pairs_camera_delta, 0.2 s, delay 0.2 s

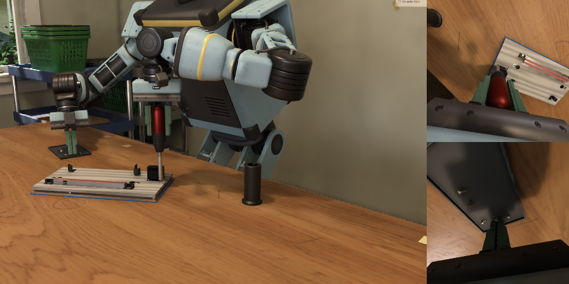R -434 28 1407, 13 99 -7, 93 -10 35, 2. L -132 -29 1106, 0 97 26, -100 1 -1, 33. Base. Camera 409, 0 -97 -26

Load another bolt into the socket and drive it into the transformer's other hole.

R: position x=+0 y=+1 z=+0 rotation rx=+0.1 ry=+0.0 rz=+0.0 grip=+1 | L: position x=+0 y=+3 z=+1 rotation rx=+0.2 ry=+0.0 rz=+0.0 grip=-10
